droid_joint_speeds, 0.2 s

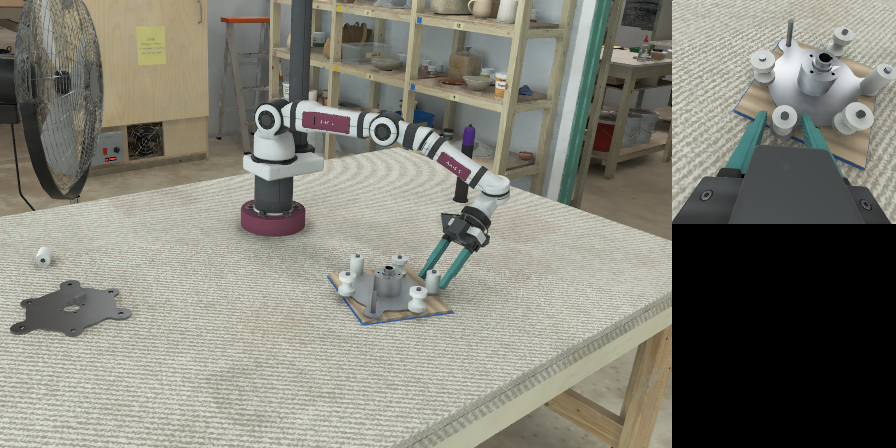R joints -25 81 35 -74 107 92, 512 68 799, 0 -71 -70, -100 0 0, 46. Camera 1332 -920 1419, -70 60 -37, 63 77 6

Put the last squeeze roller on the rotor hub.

[0.05, -0.25, 0.17, -0.02, 0.08, -0.08, 0.43]
